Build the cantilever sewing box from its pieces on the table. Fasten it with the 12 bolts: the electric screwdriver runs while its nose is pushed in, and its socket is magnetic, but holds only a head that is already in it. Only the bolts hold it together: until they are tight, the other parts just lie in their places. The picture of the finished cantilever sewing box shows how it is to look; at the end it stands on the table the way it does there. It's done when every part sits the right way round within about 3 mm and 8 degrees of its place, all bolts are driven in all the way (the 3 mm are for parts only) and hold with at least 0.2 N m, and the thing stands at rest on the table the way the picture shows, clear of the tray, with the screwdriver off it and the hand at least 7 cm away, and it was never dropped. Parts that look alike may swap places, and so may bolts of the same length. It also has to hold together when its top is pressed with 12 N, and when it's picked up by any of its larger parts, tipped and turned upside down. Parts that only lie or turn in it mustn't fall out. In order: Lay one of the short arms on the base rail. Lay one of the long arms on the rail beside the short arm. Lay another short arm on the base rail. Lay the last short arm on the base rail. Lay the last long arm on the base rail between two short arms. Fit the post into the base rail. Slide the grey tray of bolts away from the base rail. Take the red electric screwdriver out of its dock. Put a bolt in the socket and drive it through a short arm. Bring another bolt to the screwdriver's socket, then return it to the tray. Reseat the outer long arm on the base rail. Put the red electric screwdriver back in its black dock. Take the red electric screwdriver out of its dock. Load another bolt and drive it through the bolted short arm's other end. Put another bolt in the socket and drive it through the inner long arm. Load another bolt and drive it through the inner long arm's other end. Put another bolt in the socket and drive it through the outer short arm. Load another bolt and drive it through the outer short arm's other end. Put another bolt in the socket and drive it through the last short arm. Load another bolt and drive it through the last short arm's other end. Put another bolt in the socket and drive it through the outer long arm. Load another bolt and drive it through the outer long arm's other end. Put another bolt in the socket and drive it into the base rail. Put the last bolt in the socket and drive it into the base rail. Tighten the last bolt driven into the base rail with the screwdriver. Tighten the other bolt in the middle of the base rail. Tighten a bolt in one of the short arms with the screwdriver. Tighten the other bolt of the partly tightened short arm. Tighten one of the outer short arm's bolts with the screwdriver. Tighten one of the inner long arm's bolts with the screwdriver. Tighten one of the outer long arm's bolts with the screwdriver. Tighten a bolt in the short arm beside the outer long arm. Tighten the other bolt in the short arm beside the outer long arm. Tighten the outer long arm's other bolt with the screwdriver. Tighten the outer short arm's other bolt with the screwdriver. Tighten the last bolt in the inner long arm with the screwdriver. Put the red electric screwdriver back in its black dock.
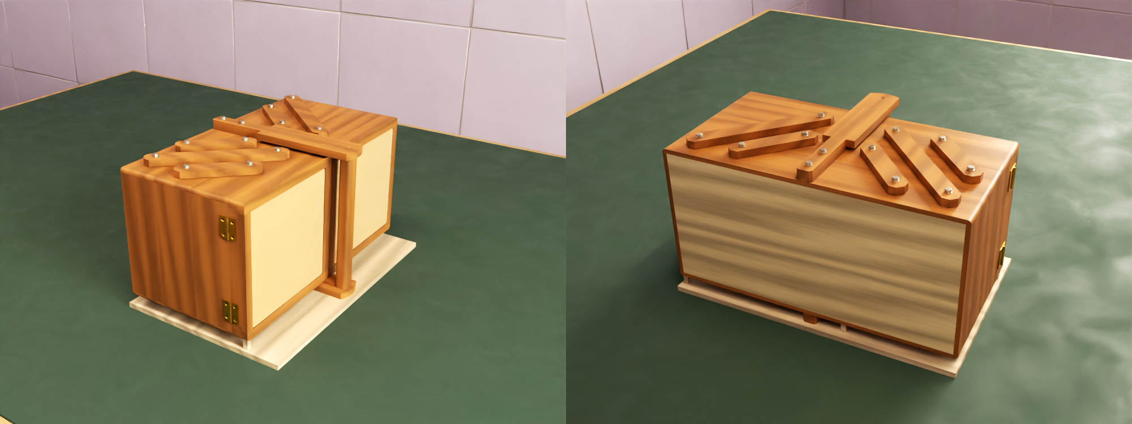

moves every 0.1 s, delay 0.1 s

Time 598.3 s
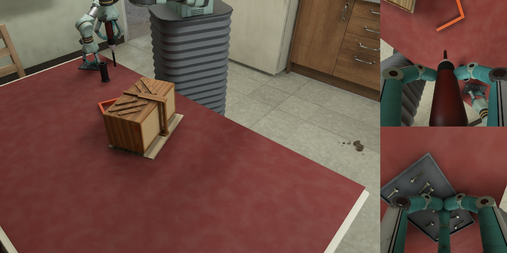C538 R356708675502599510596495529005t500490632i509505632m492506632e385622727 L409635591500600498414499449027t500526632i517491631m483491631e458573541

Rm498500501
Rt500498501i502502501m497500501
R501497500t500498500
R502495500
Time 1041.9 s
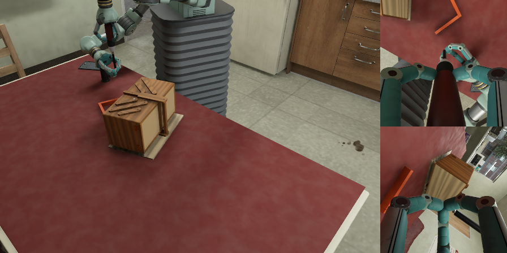C538 R408677587567532433522405478000t500491631i508504631m494503631e410653684 L409637588500600499407500462027t500524632i519491632m483492632e461572541

hold
hold
hold
hold
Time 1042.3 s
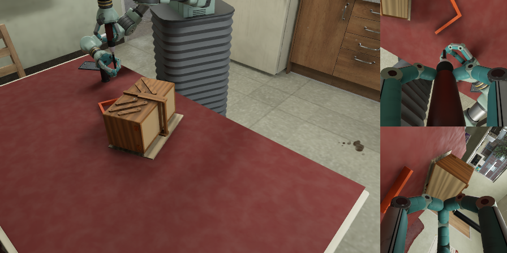C538 R408677587567532433522405478000t500491631i508504631m494503631e410653684 L409637588500600499407500462027t500524632i519491632m483492632e461572541

hold
hold
hold
hold
hold
Lm510507493
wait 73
L500498502
hold
hold
hold
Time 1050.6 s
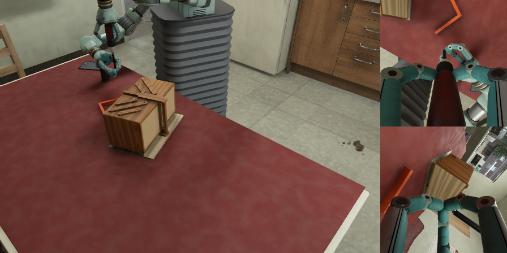C538 R408677587567532433522405478000t500491631i508504631m494503631e410653684 L409637588500600499407500462027t500524632i519491632m483492632e461572541

L501498502
hold
hold
L501498502
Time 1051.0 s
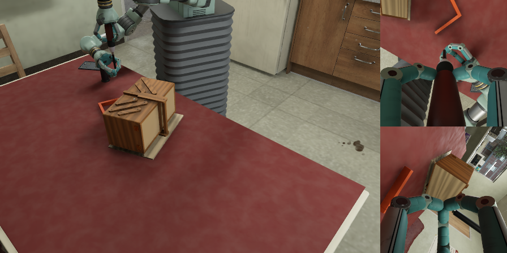C538 R408677587567532433522405478000t500491631i508504631m494503631e410653684 L409637588500600499407500462027t500524632i519491632m483492632e461572541

hold
hold
hold
hold
hold
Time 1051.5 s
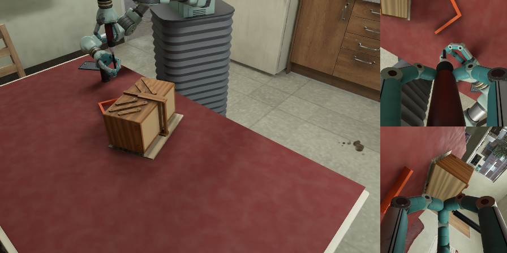C538 R408677587567532433522405478000t500491631i508504631m494503631e410653684 L409637588500600499407500462027t500524632i519491632m483492632e461572541

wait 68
L501498502500499501500
L501498502500490501500
L501498502500482501500
L500498502500490500500
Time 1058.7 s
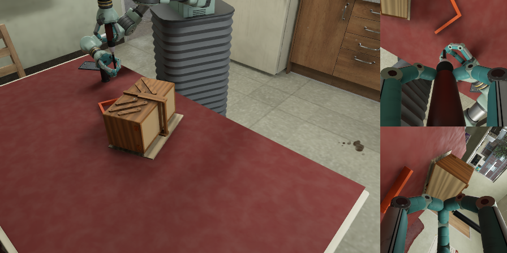C538 R408677587567532433522405478000t500491631i508504631m494503631e410653684 L409637588500600499408500461027t500524632i519491632m483492632e461572541

L500498502500506500500
L500498501500522500500
L500498501500529500500
L501498501500516500500
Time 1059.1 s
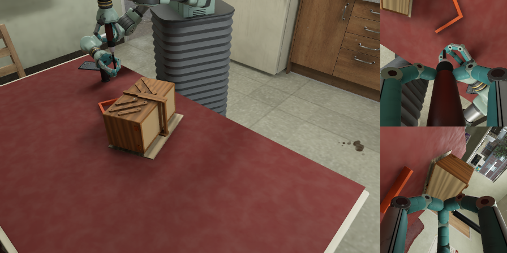C538 R408677587567532433522405478000t500491631i508504631m494503631e410653684 L409637588500600500409500459027t500524632i519491632m483492632e460572541

Rt500502499i497499498m504499498 L500498502500498500500
Ri497499499m503499499 L500498502500488500500
hold
Rt500502499i496498498m504498498
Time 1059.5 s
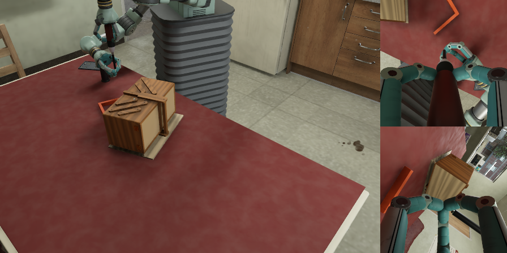C538 R408677587567532433522405478000t500491631i508504631m494503631e410653684 L409637588500600500406500467027t500524632i519491632m483492632e460572541

Rt500503498i495498497m505498497 L501498502
Rt500504498
Ri494497496m506497496
hold
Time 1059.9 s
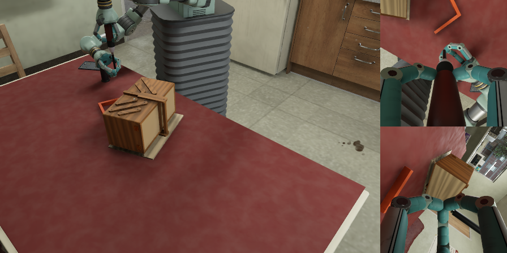C538 R408677587567532433522405478000t500492631i508503631m494503631e410653684 L408637588500600500407500462027t500524632i519491632m483492632e460572541

Rt500504497
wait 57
Lm510508493
hold
hold
hold
hold
hold
hold
hold
hold
hold
hold
hold
hold
hold
hold
hold
hold
hold
hold
hold
hold
hold
hold
hold
hold
hold
hold
hold
hold
hold
hold
hold
hold
hold
hold
hold
hold
Lm510507493
hold
hold
hold
hold
hold
hold
hold
hold
hold
hold
hold
hold
hold
hold
hold
hold
hold
hold
hold
hold
hold
hold
hold
hold
hold
hold
hold
hold
hold
hold
hold
hold
hold
hold
hold
hold
hold
hold
hold
hold
hold
hold
hold
hold
hold
hold
hold
hold
hold
hold
hold
hold
hold
hold
hold
hold
L501498502500504500500
L501498502500508500500
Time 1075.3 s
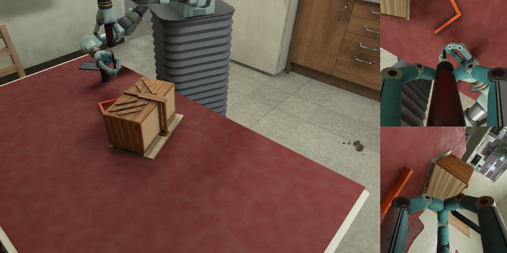C538 R408677587567532433522405478000t500492631i507503631m494503631e410653684 L409637588500600500407500462027t500524632i519491632m482492632e460572541

L501498502500511500500
L501498502500513501500
L501498502500513501500
Rt500503499i496499498m504499498 L501497502500513501500
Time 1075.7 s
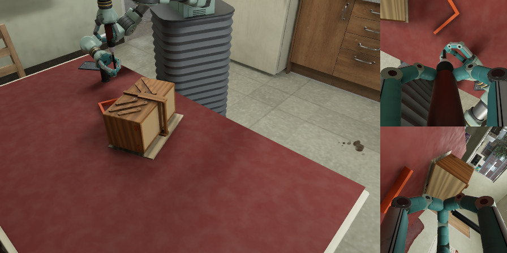C538 R408677587567532433522405478000t500492631i508503631m494502631e410653684 L409637588500600500404500471027t500524632i519491632m483492632e460572541

Rt500502499
L501497502500506500500
Lt501482488
hold
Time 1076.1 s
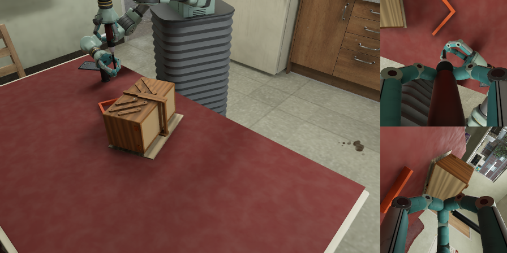C538 R408677588567531433522405478000t500492632i507503631m494503632e410653684 L409637588500600500402500481027t500524632i519491632m483492632e461572541

hold
Lt501483489
hold
hold
Lt501482488
hold
hold
Lt501483489
hold
hold
Lt501482488
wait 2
L501498501t501483489
L501498500
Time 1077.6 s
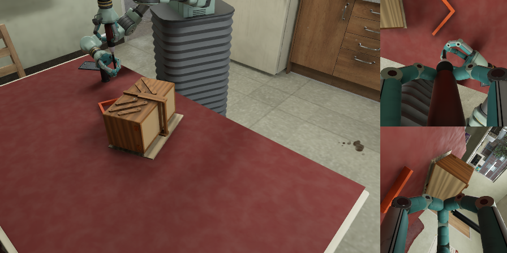C538 R408677587567532433522405478000t500492632i507503632m494503632e410653684 L409637589500600500402500483027t500524632i519491632m483492632e460572541

hold
Lt501482488
hold
hold
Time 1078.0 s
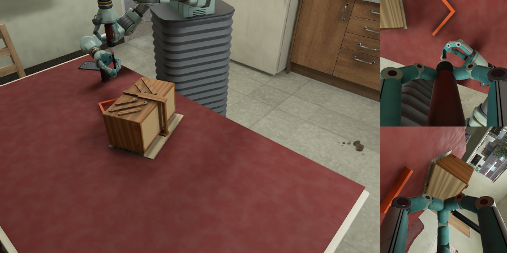C538 R408677587567532433522405478000t500492632i507503632m494503632e410653684 L409637588500600500402500483027t500524632i519491632m482492632e461572541

Lt501483489
hold
hold
Lt501482488
hold
hold
Lt501483489
hold
hold
Lt501482488
hold
hold
Lt501483489
hold
hold
Lt501482488
hold
hold
Lt501483489
hold
hold
Lt501482488
hold
hold
Lt501483489
hold
hold
Lt501482488
hold
hold
Lt501483489
hold
hold
Lt501482488
hold
hold
Lt501483489
hold
hold
Lt501482488
hold
hold
Lt501483489
hold
hold
Lt501482488
hold
hold
Lt501483489
hold
hold
Lt501482488
hold
hold
Lt501483489
hold
hold
Lt501482488
hold
hold
Lt501483489
hold
hold
Lt501482488
hold
hold
Lt501483489
hold
hold
Lt501482488
hold
hold
Lt501483489
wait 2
Lt501482488
L500498502500498500500
L501497502500495500500
L501497501500492500500t501483489
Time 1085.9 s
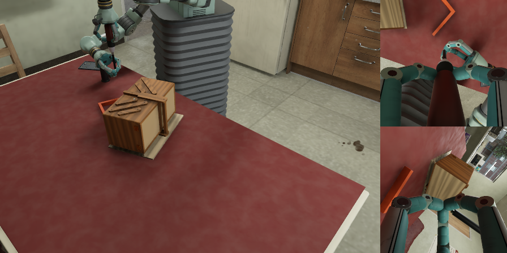C538 R408677587567532433522405478000t500492632i507503632m494503632e410653684 L409637588500600500402500481027t500524632i519491632m483492632e461572541

L501498501500491500500
L501498501500491500500
R501498502 L501498501500492500500
L501498501499494500500t501482488
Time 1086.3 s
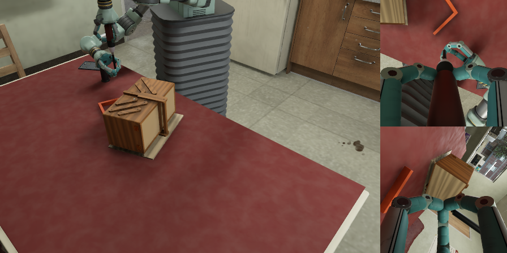C538 R408677587567532433522405478000t500492632i507504632m494503632e410653684 L409637588500600500404500472027t500524632i519491632m483492632e461572541

hold
hold
L501498502500499500500t501483489
hold
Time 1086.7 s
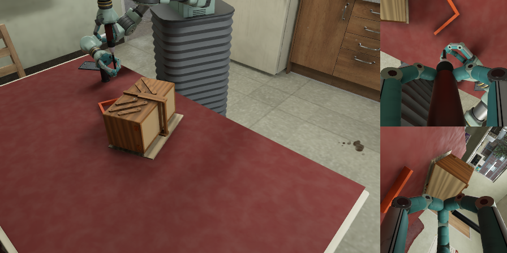C538 R408677588567532433522405478000t500492632i507504632m494503632e410653684 L409637588500600499405500469027t500524632i519491632m482492632e461572541

hold
hold
hold
hold
hold
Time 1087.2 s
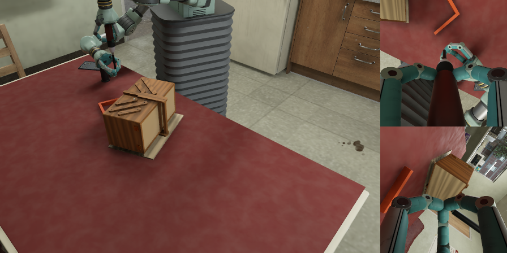C538 R408677588567532433522405478000t500492632i507504632m494503632e410653684 L409637588500600500405500469027t500524632i519491632m483492632e461572541

hold
hold
hold
hold
hold
hold
hold
hold
hold
hold
hold
hold
hold
hold
hold
hold
hold
hold
hold
hold
hold
hold
hold
hold
hold
hold
hold
Lm510508492
hold
hold
hold
hold
hold
hold
hold
hold
hold
hold
hold
hold
hold
hold
hold
hold
hold
hold
hold
hold
hold
hold
hold
hold
hold
hold
hold
hold
hold
hold
hold
hold
hold
hold
hold
hold
hold
hold
hold
hold
hold
hold
hold
hold
hold
hold
hold
hold
L501498502
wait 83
L501499502
hold
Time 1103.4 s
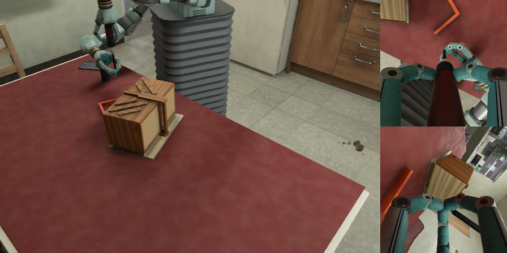C538 R408677588567532433522405478000t500492632i507504632m494503632e410653684 L409638588500600500405500469027t500524632i519491632m482492632e461572541

hold
hold
hold
hold
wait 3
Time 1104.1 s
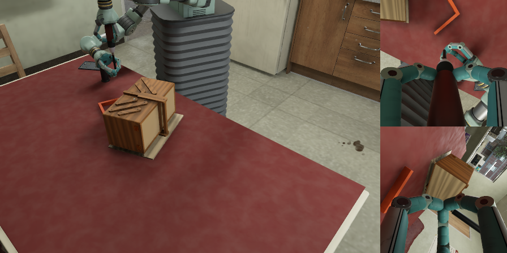C538 R408677588567532433522405478000t500492632i507504632m494503632e410653684 L409638588500600500405500469027t500524632i519491632m482492632e460572541

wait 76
L500498502
hold
L499498503
Lt501483488i480517480
hold
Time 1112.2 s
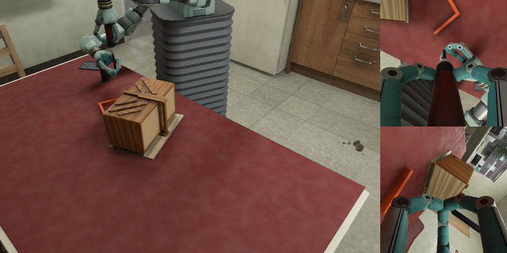C538 R408677588567532433522405478000t500492632i507504632m494503632e410653684 L409638588500600500405500469027t500524632i519491632m482492632e460572541

hold
Rt500503498i495498497m505498497
Rt500504498
Rt500504497i494497496m506497496
Rt500505497i493497496m507497496
